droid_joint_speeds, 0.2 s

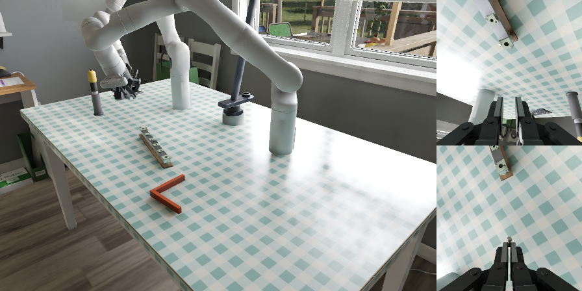R joints -15 18 11 125 -31 56 102, 339 -321 917, -5 44 -90, 80 -52 -29, 2. L joints 39 51 14 60 -45 88 -71, 433 -127 956, -47 -38 -80, 75 -65 -13, 15. Camera 980 1032 1339, -59 -68 -44, -76 65 -1

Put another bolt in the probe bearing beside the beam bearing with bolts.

[0.22, 0.08, -0.27, -0.04, -0.43, -0.03, -0.13, 1.00, -0.06, 0.08, 0.13, -0.04, -0.33, 0.22, -0.65, 0.82]
